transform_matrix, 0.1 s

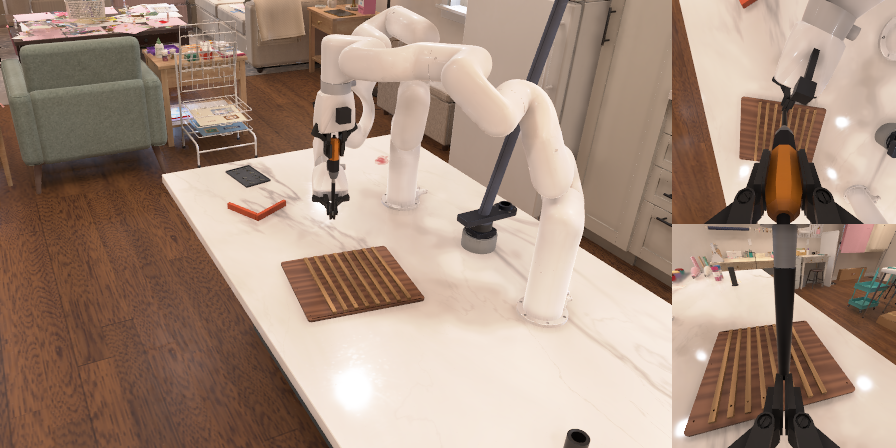R 401 -161 889, 34 87 -36, 93 -37 0, 2. L 411 -137 1087, 0 0 -100, -100 0 0, 27. Camera 1141 1253 1740, -41 -77 -49, -89 46 2
right matrix: 0.136 0.929 0.344 0.401 0.337 -0.370 0.866 -0.161 0.931 -0.002 -0.364 0.889; gripper: 0.002
left matrix: 0.001 -1.000 0.002 0.411 -1.000 -0.001 -0.003 -0.137 0.003 -0.002 -1.000 1.087; gripper: 0.027

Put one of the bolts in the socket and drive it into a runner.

right matrix: 0.135 0.929 0.345 0.401 0.333 -0.370 0.867 -0.161 0.933 -0.002 -0.360 0.890; gripper: 0.017
left matrix: 0.001 -1.000 0.001 0.411 -1.000 -0.001 0.001 -0.137 -0.001 -0.001 -1.000 1.088; gripper: 0.001
